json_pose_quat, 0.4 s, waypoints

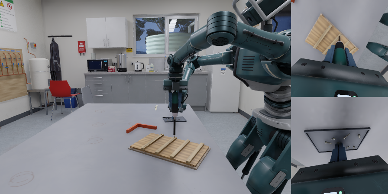R 422 -314 18, 17 -41 -90, 93 37 0, 2. L 450 57 194, 0 -1 -100, -100 1 0, 30. Base. Camera 529 948 404, 7 -98 -19, -100 -7 -1
{"right": {"position": [0.422, -0.314, 0.018], "rotation": [0.189, 0.545, 0.807, -0.125], "gripper": 0.002}, "left": {"position": [0.450, 0.057, 0.194], "rotation": [0.005, 0.705, -0.710, 0.003], "gripper": 0.030}, "base": [0.000, 0.000, 0.000]}

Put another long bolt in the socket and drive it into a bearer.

{"right": {"position": [0.422, -0.314, 0.017], "rotation": [0.188, 0.545, 0.807, -0.125], "gripper": 0.000}, "left": {"position": [0.450, 0.056, 0.193], "rotation": [0.004, 0.705, -0.709, 0.001], "gripper": 0.000}}
